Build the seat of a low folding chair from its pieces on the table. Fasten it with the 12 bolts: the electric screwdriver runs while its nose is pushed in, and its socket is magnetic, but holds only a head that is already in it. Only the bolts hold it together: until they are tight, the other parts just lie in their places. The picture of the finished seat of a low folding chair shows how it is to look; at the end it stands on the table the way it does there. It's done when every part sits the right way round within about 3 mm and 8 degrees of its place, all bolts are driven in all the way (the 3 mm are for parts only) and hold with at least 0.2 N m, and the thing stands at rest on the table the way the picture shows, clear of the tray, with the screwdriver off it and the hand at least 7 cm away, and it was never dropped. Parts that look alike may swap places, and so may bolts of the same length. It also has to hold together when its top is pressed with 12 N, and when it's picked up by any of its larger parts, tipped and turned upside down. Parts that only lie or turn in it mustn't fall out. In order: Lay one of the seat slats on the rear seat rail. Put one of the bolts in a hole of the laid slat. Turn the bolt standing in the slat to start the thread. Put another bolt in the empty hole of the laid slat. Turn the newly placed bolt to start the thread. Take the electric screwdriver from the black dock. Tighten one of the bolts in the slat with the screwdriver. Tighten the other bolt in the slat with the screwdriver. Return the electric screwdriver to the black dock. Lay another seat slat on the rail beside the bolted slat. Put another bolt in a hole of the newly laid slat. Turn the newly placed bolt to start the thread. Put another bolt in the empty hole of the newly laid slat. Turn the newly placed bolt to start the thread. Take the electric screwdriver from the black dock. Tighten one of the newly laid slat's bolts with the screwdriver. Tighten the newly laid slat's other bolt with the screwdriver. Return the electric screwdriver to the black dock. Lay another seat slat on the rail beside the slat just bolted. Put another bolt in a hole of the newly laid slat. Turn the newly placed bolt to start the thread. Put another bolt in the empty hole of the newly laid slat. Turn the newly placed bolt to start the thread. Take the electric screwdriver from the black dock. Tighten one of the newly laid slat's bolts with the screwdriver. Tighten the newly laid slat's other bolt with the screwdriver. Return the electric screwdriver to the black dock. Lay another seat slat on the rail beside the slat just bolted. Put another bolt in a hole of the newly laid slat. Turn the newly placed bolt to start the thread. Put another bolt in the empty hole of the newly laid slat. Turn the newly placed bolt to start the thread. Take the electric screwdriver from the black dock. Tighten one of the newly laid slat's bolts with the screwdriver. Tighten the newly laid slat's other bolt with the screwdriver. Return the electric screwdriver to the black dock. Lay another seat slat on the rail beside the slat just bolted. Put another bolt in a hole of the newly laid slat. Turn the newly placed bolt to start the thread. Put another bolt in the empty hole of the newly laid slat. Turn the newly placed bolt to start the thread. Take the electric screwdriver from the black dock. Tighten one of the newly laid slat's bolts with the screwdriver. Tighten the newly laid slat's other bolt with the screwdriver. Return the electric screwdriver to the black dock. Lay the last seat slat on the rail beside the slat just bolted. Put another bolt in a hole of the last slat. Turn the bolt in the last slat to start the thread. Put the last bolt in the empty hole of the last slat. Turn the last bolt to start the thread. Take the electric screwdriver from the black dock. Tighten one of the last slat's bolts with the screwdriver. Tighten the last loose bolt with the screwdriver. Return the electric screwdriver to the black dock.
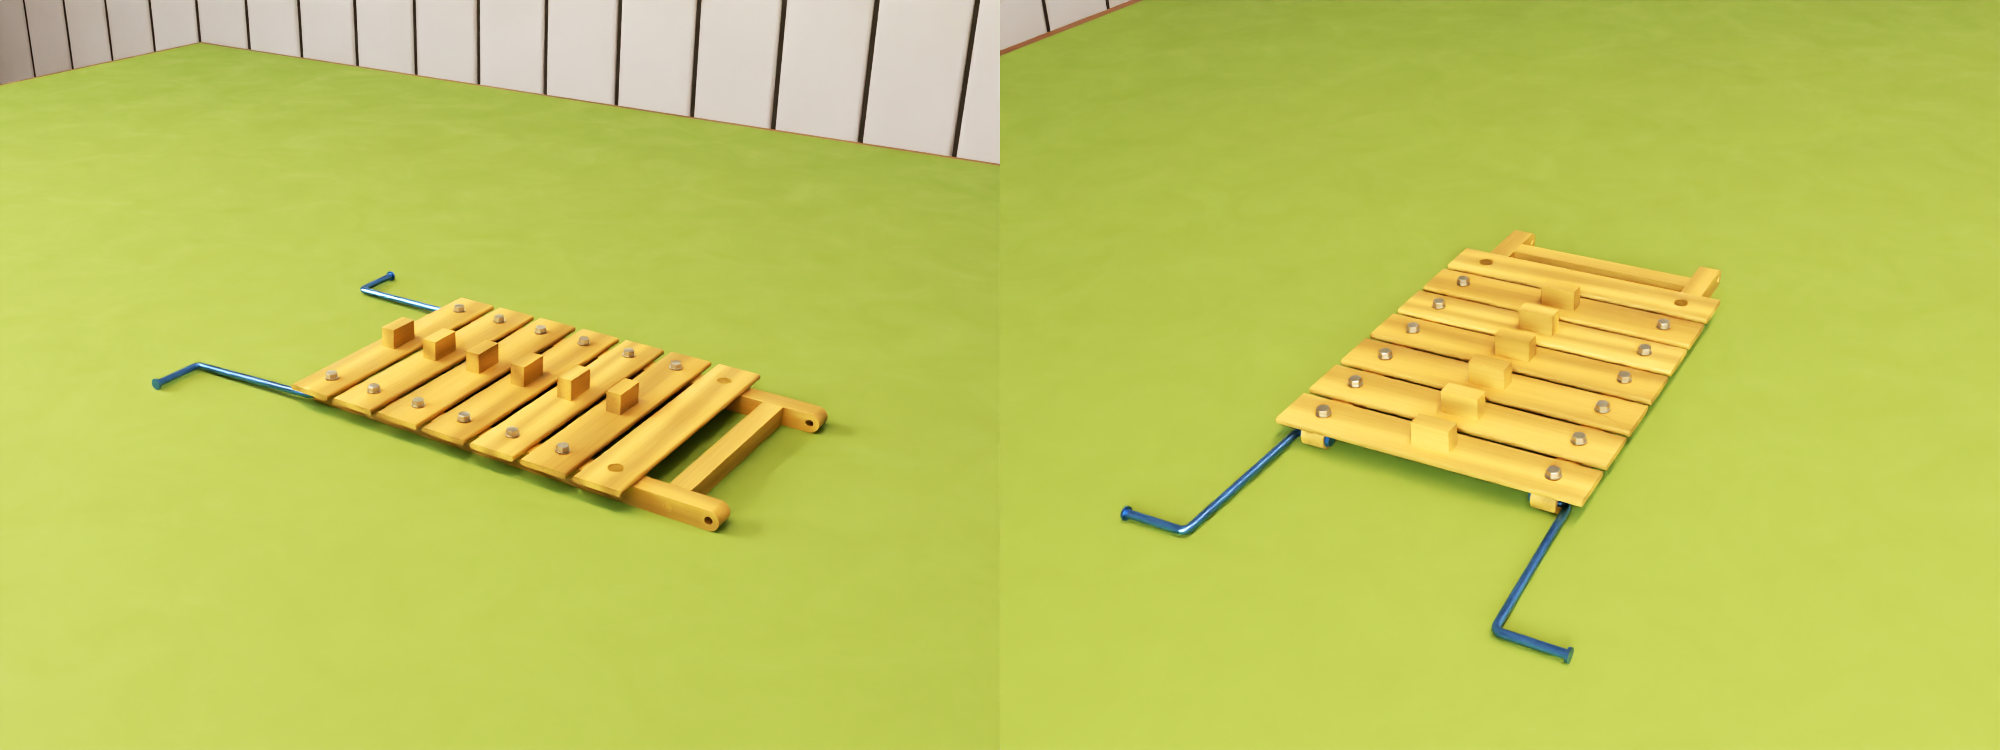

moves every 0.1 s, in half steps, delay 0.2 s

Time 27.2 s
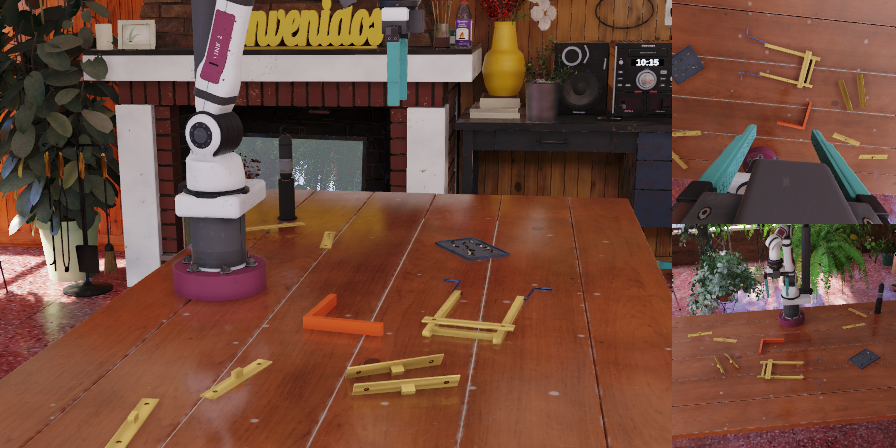C513 R523540628502600499479499402080

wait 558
R496504497
R492512490
R483522480500502500500
R472538466500504500500
R460554453500504500460
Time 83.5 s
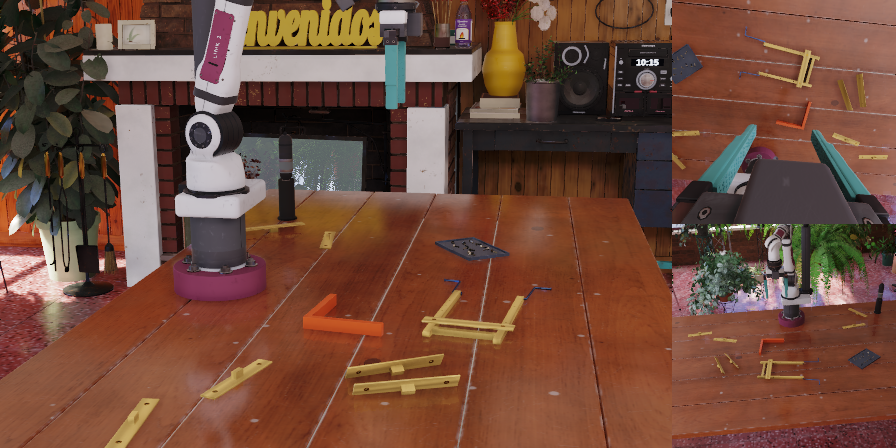C513 R522543626502600499479500402080

R450568445500504500460
R445574440498506500460
R441572435498508502464
R440570433498508502500
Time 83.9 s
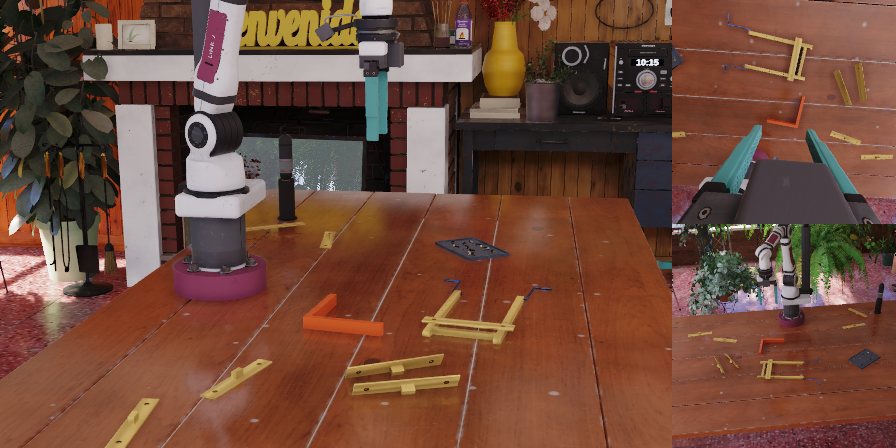C513 R512557615503600500475500403050

R440572431498508502500
R444574432498508502500
R446574432498510502500
R448572433498510502500
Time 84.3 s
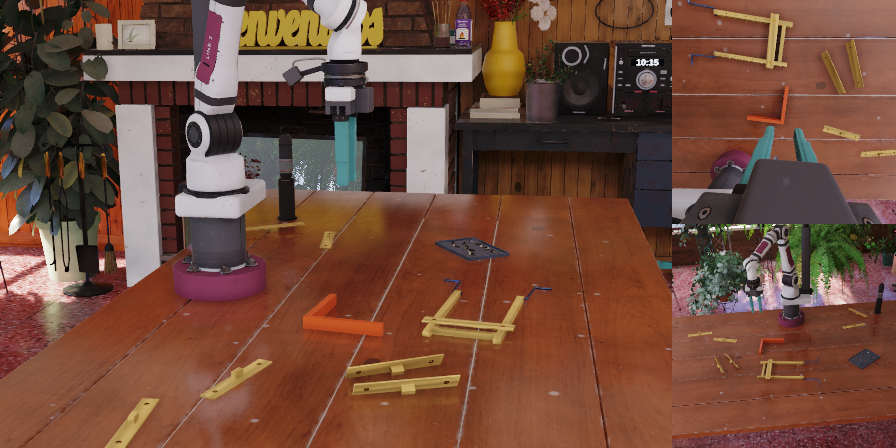C513 R501570603502600500470500405028

R446570434498510502500
R444568434496508501500
R444572432496508501500
R444576432498508502500
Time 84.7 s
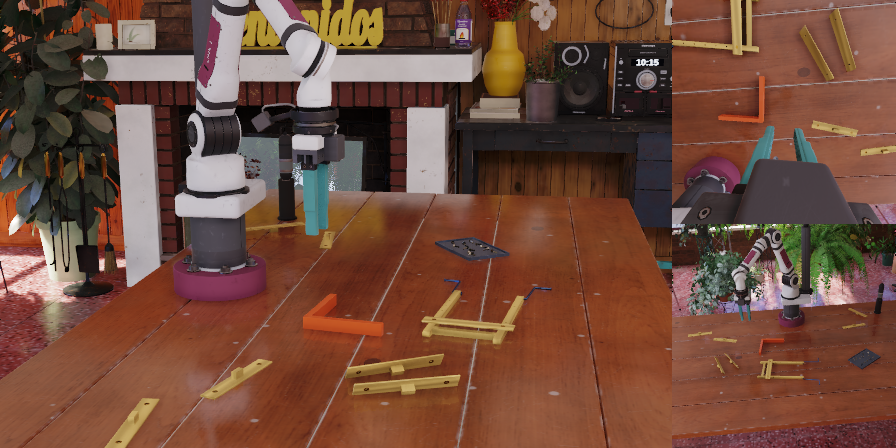C513 R488588587502600500463500407028

R442582431498508502500
R442582431496508501500
R446578432496508501500
R448570435496506501500
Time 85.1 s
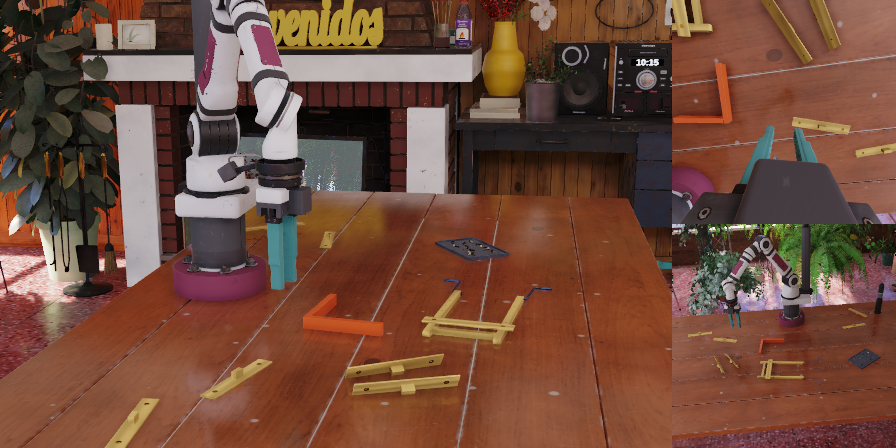C513 R476605573502600500457500410028

R451564439498506502500
R458556447
R471544462
R482532476496502499500
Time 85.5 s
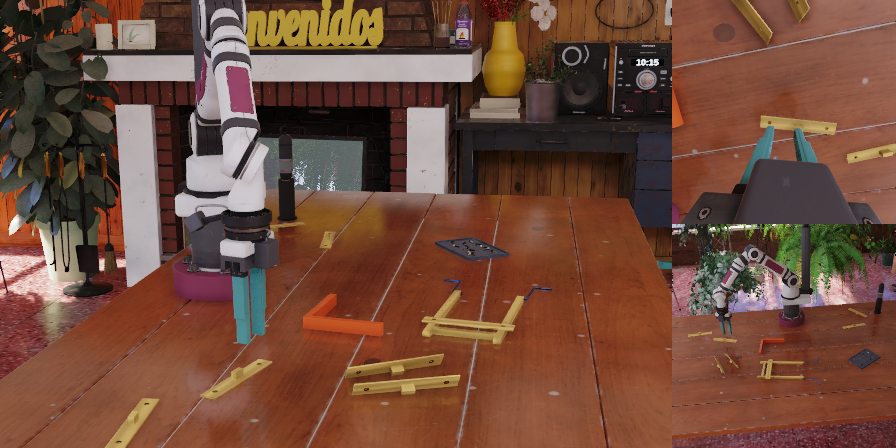C513 R466619560502600500454500411028

R490520488
R497510495
R498506500
hold
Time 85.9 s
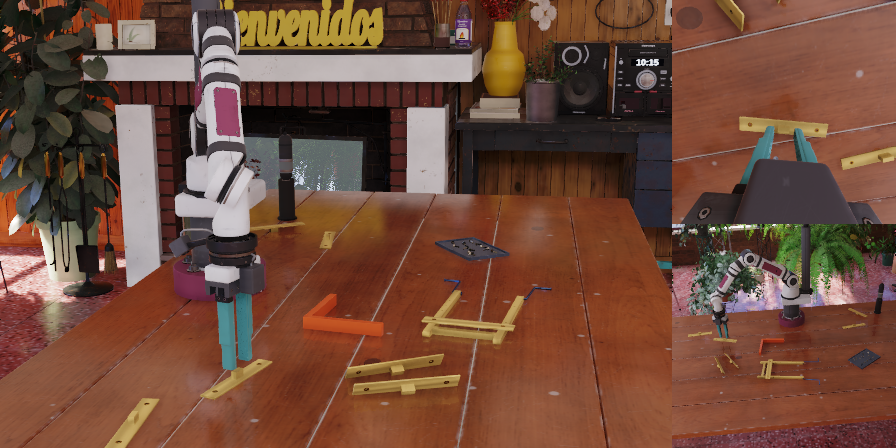C513 R463623557502600498453499412028

hold
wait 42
R500502500
R500504500
R500506500
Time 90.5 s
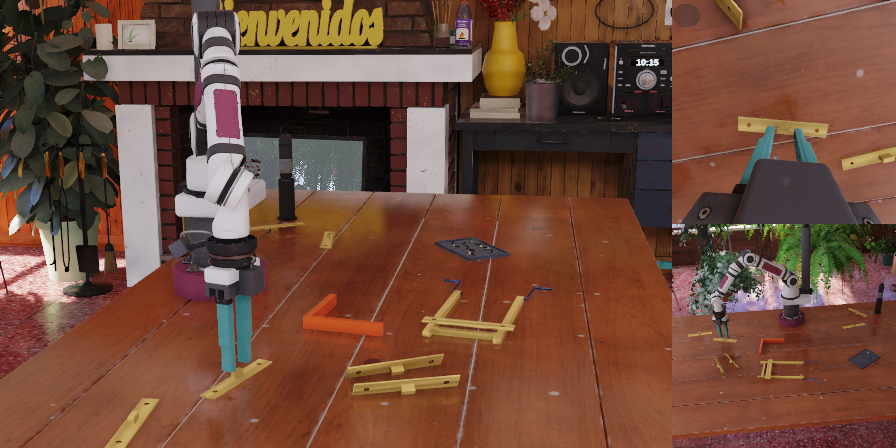C513 R463624557502600498453499412028

R502508502
R502510502
R500510500
R500510500
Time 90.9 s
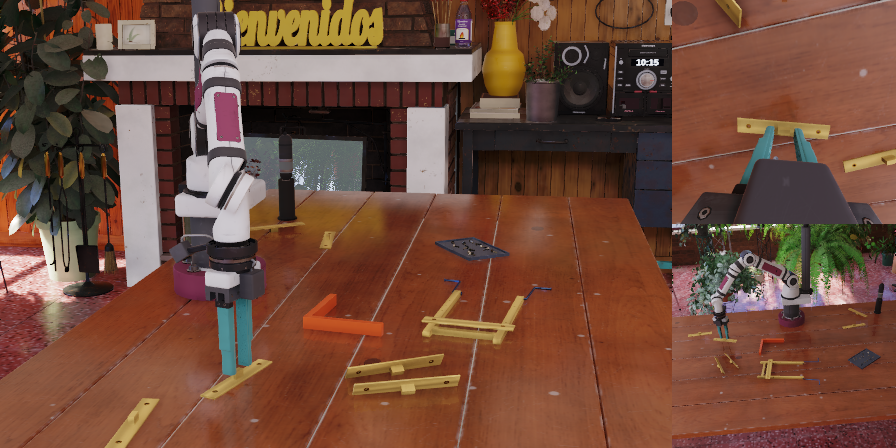C513 R463626558502600498453499412028

R500508500
R500506500
hold
hold
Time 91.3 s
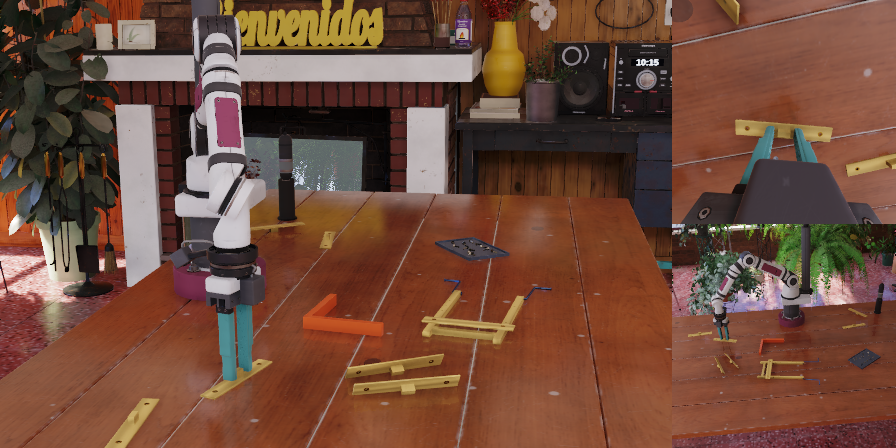C513 R463627558502600498453499412028

R500500500502500500496
hold
hold
R500500500498500500496
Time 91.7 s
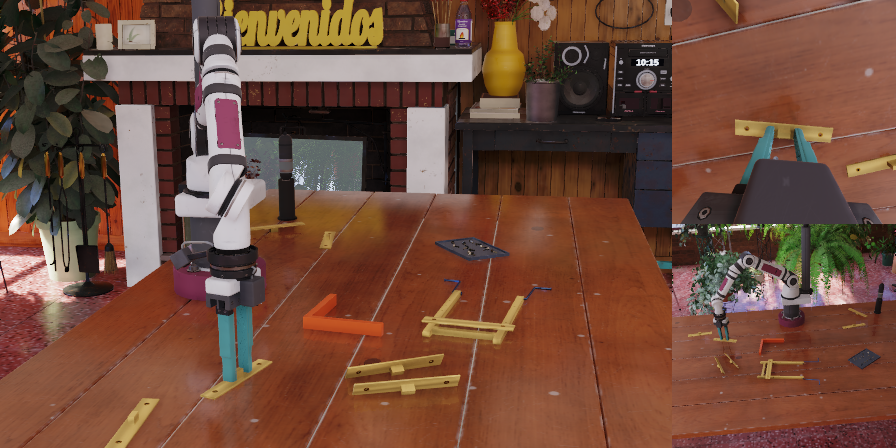C513 R463628558502600499453500412025

hold
R500500500500500500496
hold
R500500500500500500496
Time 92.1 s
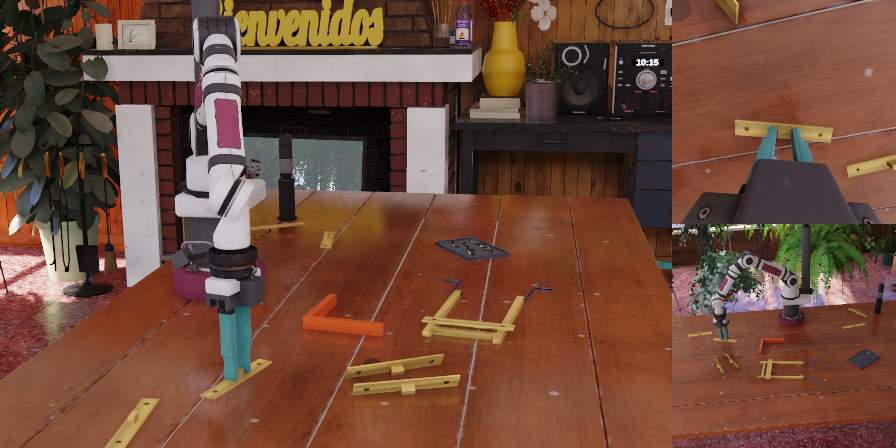C513 R463628558502600498453499412018

hold
R500500500500500500496
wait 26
R500498500
R498494500
R498490500
R500488500
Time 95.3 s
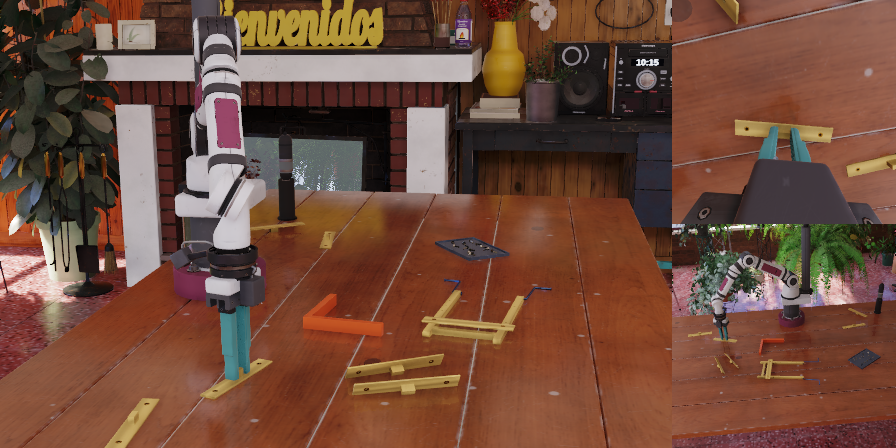C513 R463627557502600498453499412017

R509484506
R518480514500504500500
R533480527500508500500
R549482542502514500500
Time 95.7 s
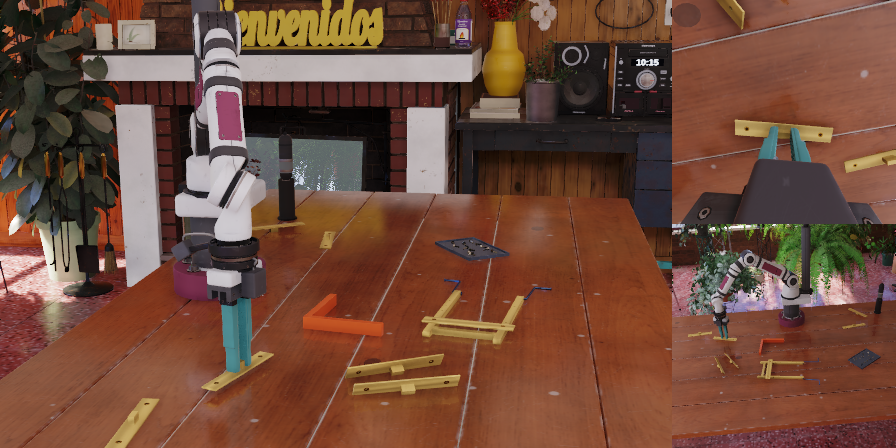C513 R465624559502600498452499412017

R562484557502520500500
R574486570502524498500
R581486573502528498500
R587486576502532498500
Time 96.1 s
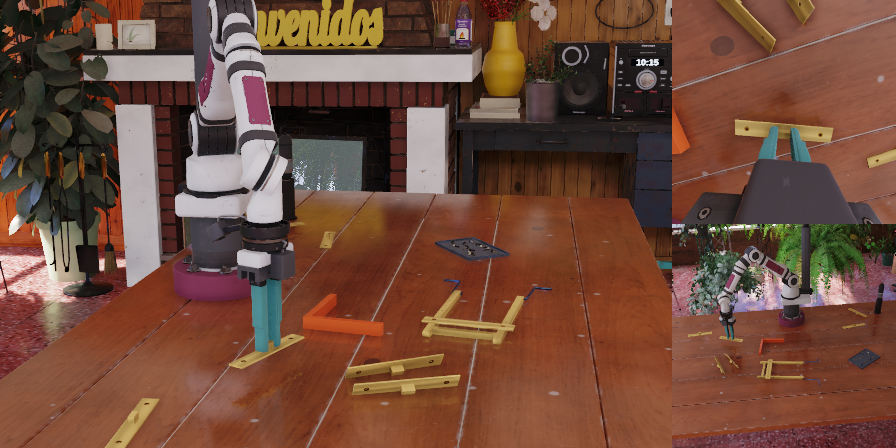C513 R475620568501600497442498418017

R587488574502536498500
R585490574502538498500
R585490576501540496500
R586492578501540496500
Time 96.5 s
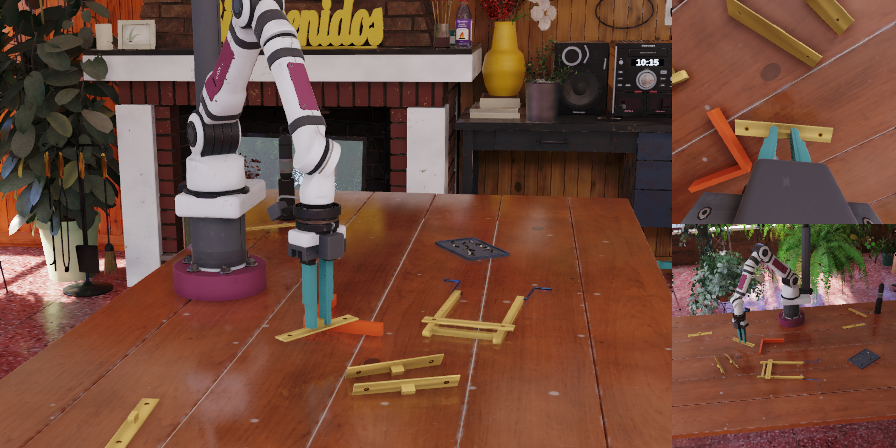C513 R495617586500600497422498437017

R587494574502540498500
R586494572504542499500
R582496569503542496500
R580500569501542496500
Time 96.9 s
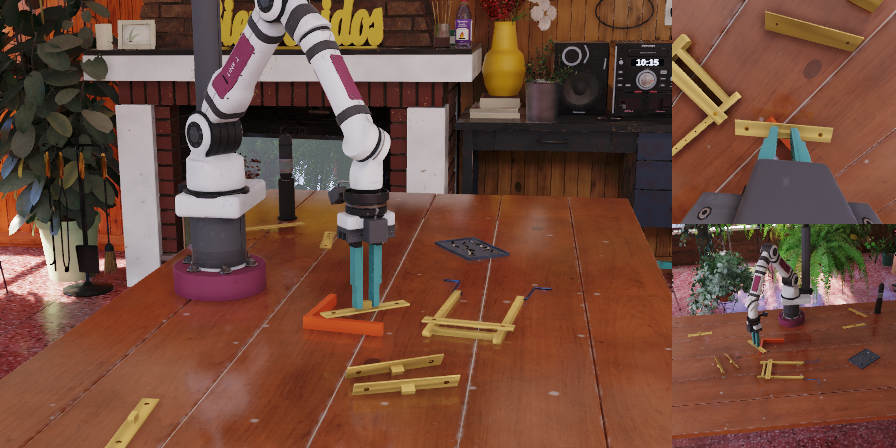C513 R514616602499600497407498463017

R580502569503542496500
R580502571503542496500
R582504571502540498500
R586504568500536498500
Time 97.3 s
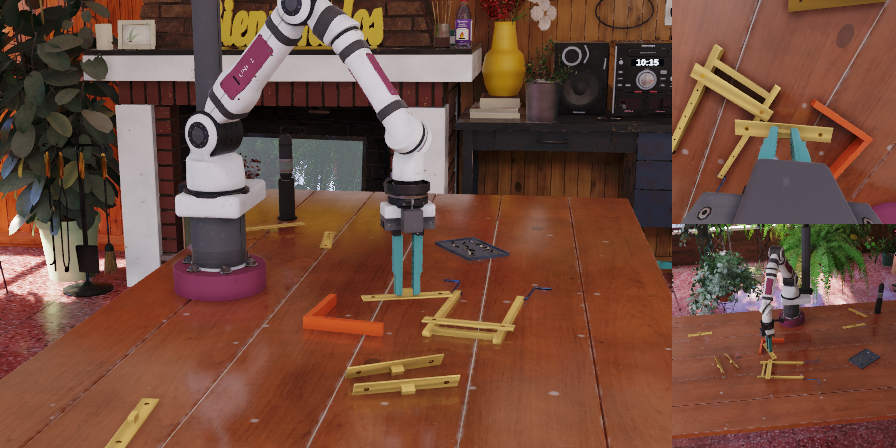C513 R531616617499600497400499493017

R589502566501534496500
R589500566501534496500
R584502568503530496500
R577506566503524496500
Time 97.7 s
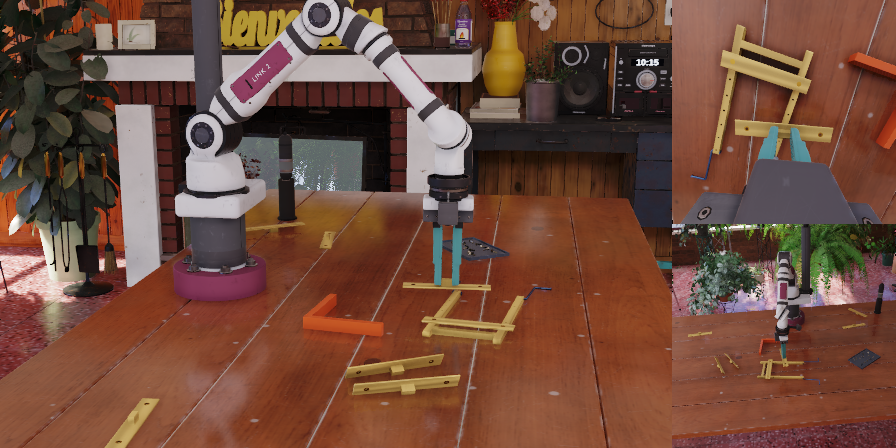C513 R549616632498600497402499519017

R564512558500518498500
R551516543500514498500
R533522527
R515524515503504496500
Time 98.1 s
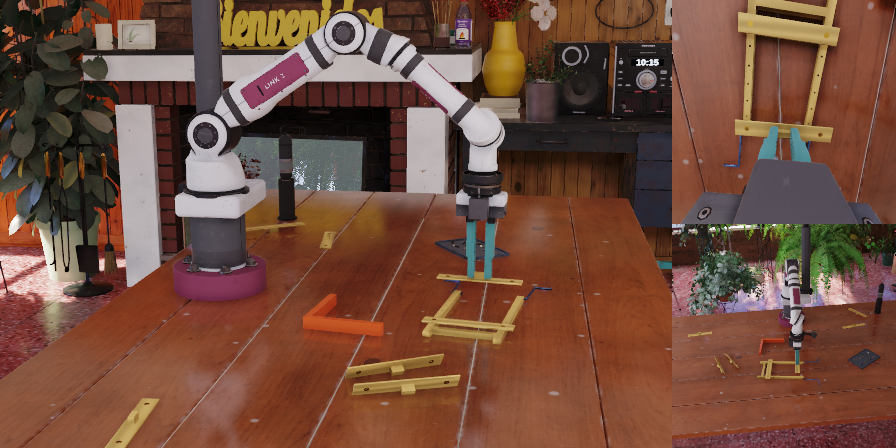C513 R562618643498600497405499532017

R507522507
R502518502
R500512500
R500506500
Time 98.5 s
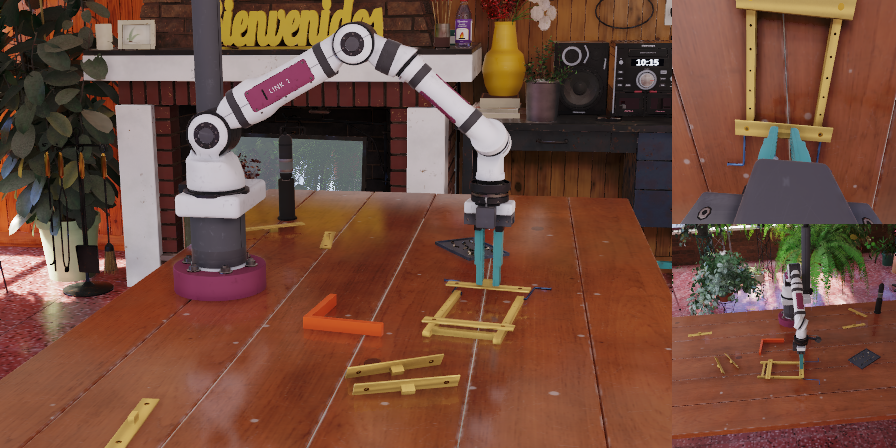C513 R565623646499600498406500534017

R502502500
hold
hold
hold
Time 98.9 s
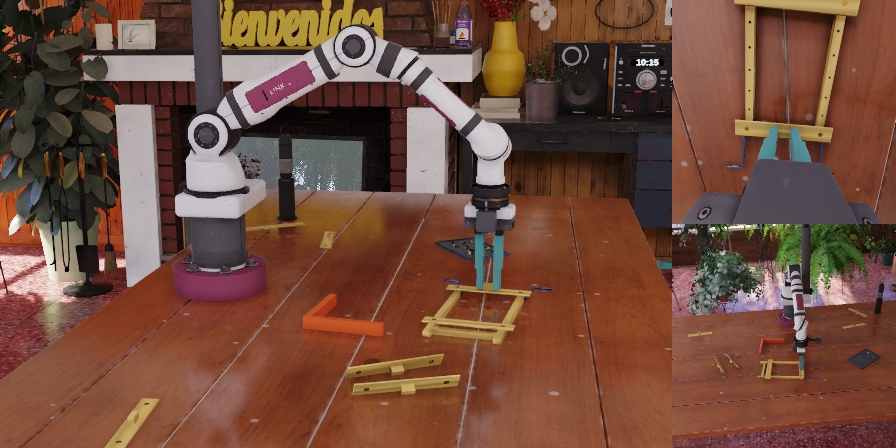C513 R565624646499600498406500534017

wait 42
R498502502
R498504502
R498504500
R500504500
hold
hold
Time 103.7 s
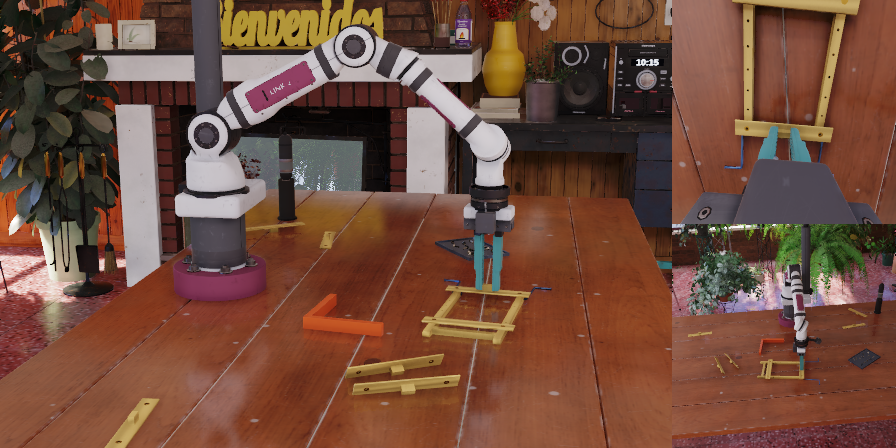C513 R565624646499600498406500534017

hold
R500502500
hold
R500502500
R500502500
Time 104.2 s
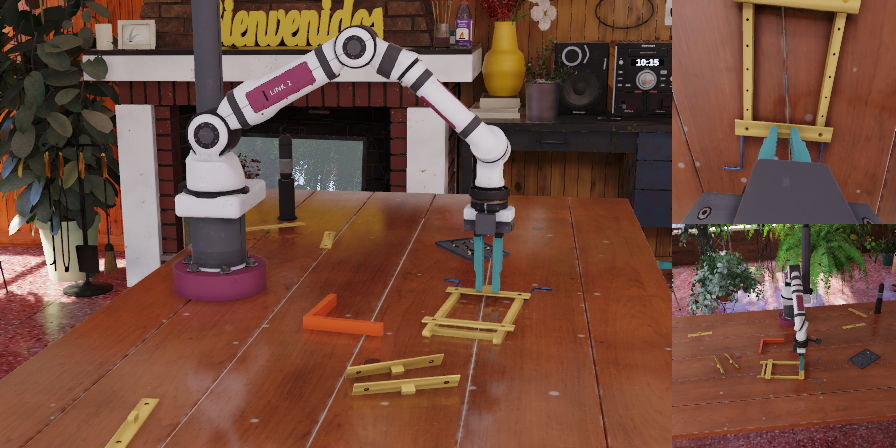C513 R565625646499600498406500534017

R500502500
R500502500
hold
R500502500
R500504500
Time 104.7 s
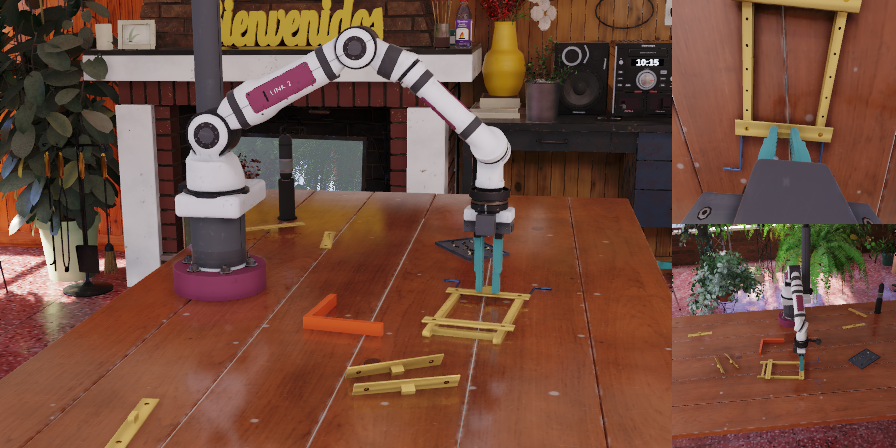C513 R565625646499600498406500534017

hold
hold
R500502500
hold
hold
R500504500
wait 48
R500504500498500500515
R500502500498500500509
hold
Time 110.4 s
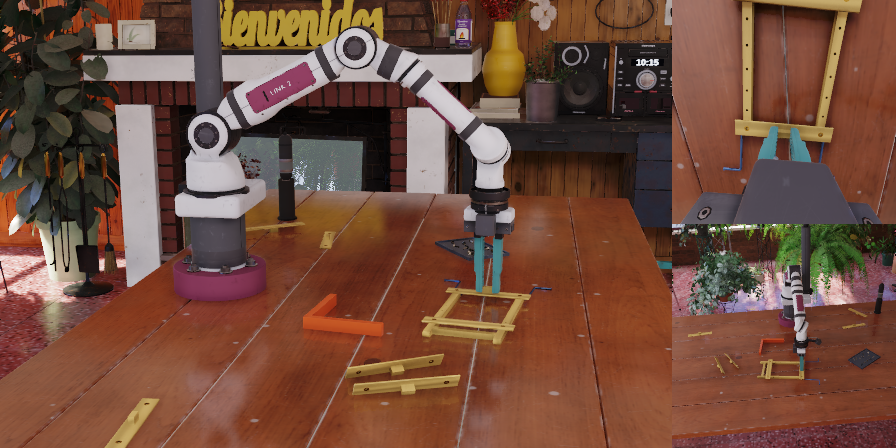C513 R565625646499600498406500534017

R500500500
hold
R500500500
hold
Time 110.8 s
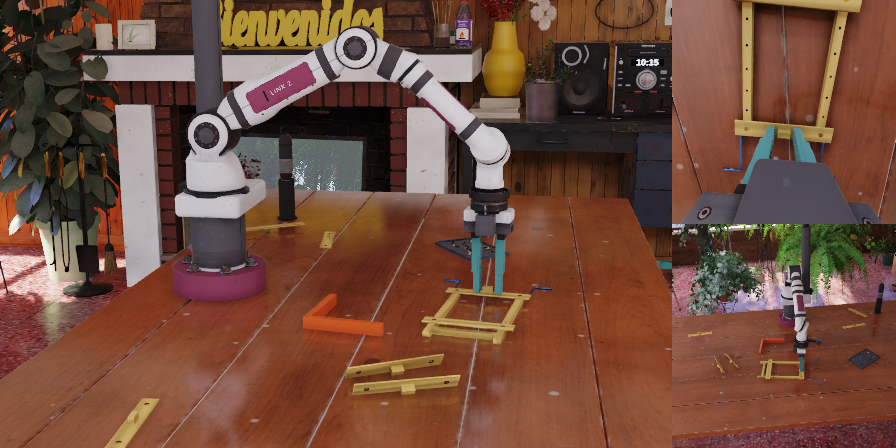C513 R565625646499600498406500534026

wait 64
R500498500
R498494498
R498490498
R500486498
R502480502
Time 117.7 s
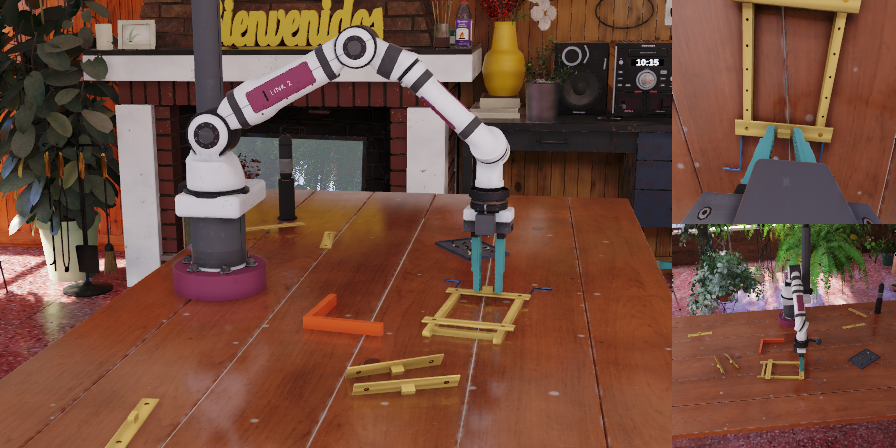C513 R565625646499600498406500534026

R500476512500498500500
R496480530502494502496
R496488552502490502500
R495496575500484500500
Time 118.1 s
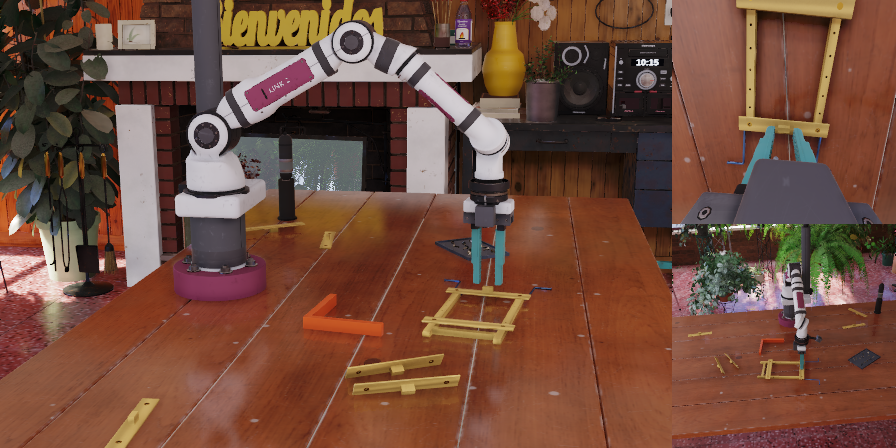C513 R565620647499600498406500533026

R492502592500478500496
R490504604500474500500
R491504608502470500496
R492504611502468502500
